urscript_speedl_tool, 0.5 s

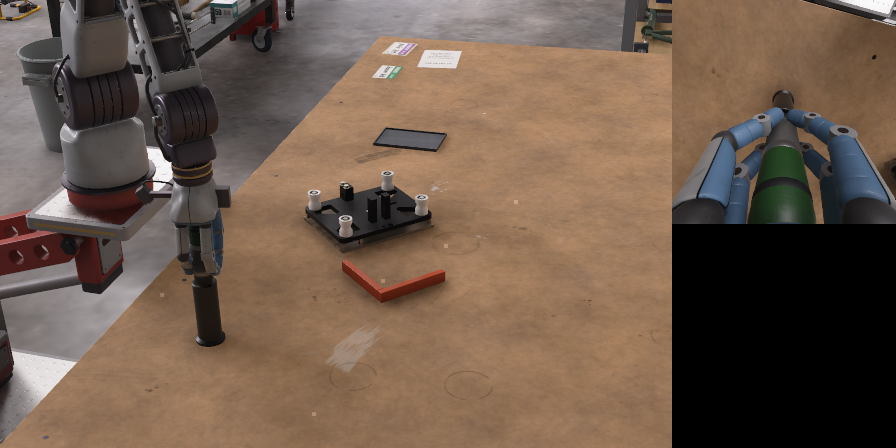R -235 791 1387, 1 100 0, 9 0 100, 2, tips 22 -7 144, 18 11 145, -18 5 144, -18 -7 145. Base. Camera 928, -2 46 89, 100 4 0

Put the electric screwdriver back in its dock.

speedl(in_tool([0.001, 0.000, 0.001, 0.00, 0.00, 0.00]), a=5)
rq_move(135)
set_thumb([-0.002, -0.045, 0.006])
set_index([0.000, 0.054, 0.011])
set_middle([0.000, 0.055, 0.010])
set_ring([0.000, -0.059, 0.011])
set_base([0.000, 0.000, 0.000])
